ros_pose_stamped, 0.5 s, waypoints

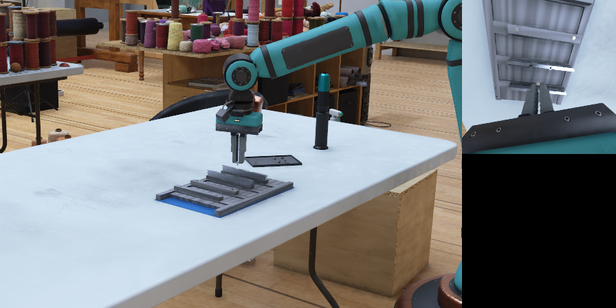R 626 381 77, 3 -6 -100, 95 30 1, 6. Base. Camera -409 1958 572, 54 -80 -25, -83 -56 2
pose: {position: {x: 0.6262, y: 0.3809, z: 0.0770}, orientation: {x: 0.591, y: 0.806, z: -0.014, w: 0.031}}
gripper: {position: 0.0059}
base: {forward: 0.0000, left: 0.0000, turn_left: 0.000}

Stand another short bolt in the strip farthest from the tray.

pose: {position: {x: 0.5879, y: 0.5056, z: 0.0678}, orientation: {x: 0.676, y: 0.717, z: 0.123, w: -0.117}}
gripper: {position: 0.0005}
base: {forward: 0.0001, left: -0.0001, turn_left: 0.000}
